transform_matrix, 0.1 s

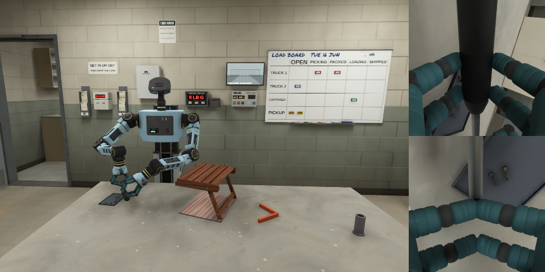R 468 -165 60, -1 0 -100, 50 -86 0, 0, tips 19 -5 108, 19 5 108, -19 5 109, -19 -5 109. L 586 -90 75, 41 -71 -58, 29 -50 82, 21, tips 19 19 130, 19 -18 130, -19 -18 130, -19 19 130. Base. Camera 1825 425 625, -98 -6 -18, -6 100 0
right matrix: 0.865 0.502 -0.005 0.468 0.502 -0.865 -0.001 -0.165 -0.005 -0.002 -1.000 0.060; gripper: 0.000; thumb: 0.019 -0.005 0.108; index: 0.019 0.005 0.108; middle: -0.019 0.005 0.109; ring: -0.019 -0.005 0.109
left matrix: 0.867 0.289 0.406 0.586 0.498 -0.502 -0.707 -0.090 0.000 0.815 -0.579 0.075; gripper: 0.021; thumb: 0.019 0.019 0.130; index: 0.019 -0.018 0.130; middle: -0.019 -0.018 0.130; ring: -0.019 0.019 0.130
base: 0.000 0.000 0.000

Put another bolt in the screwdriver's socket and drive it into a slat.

right matrix: 0.865 0.502 -0.003 0.472 0.502 -0.865 -0.001 -0.162 -0.003 -0.001 -1.000 0.061; thumb: 0.019 0.000 0.104; index: 0.019 -0.003 0.101; middle: -0.019 -0.003 0.102; ring: -0.019 0.004 0.102
left matrix: 0.868 0.289 0.404 0.584 0.496 -0.502 -0.708 -0.091 -0.002 0.815 -0.579 0.076; gripper: 0.006; thumb: 0.019 -0.003 0.121; index: 0.018 0.018 0.108; middle: -0.020 0.019 0.107; ring: -0.020 -0.016 0.109
